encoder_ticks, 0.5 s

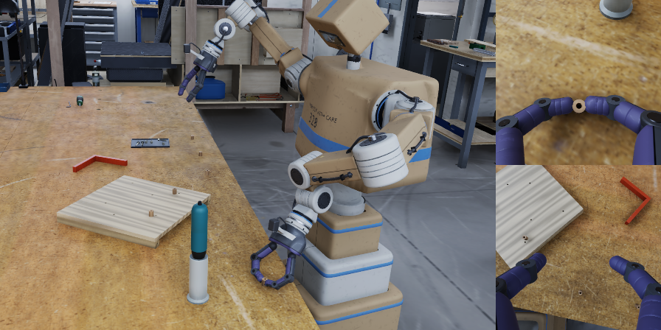R joints 154 49 -117 123 -77 13 -109, 426 -320 1049, 53 0 -85, 0 -100 0, 70, tips 0 -44 146, 0 43 147. L joints 93 43 -116 122 -74 -55 -80, 449 344 766, 63 23 -74, 34 -94 0, 8, tips 0 14 129, 0 -11 130. Torso joints 392. Base. Camera 917 1258 1440, -39 -85 -35, -92 40 5
3803,2608,721,3449,1177,2200,810,70,0,-44,146,0,43,147,3105,2541,731,3433,1201,1418,1137,8,0,14,129,0,-11,130,392,0,0,2048

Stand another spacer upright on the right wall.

3803,2608,721,3448,1177,2201,810,70,0,-44,146,0,43,147,3213,2436,706,3435,1187,1523,1176,0,0,11,128,0,-7,128,392,0,0,2048
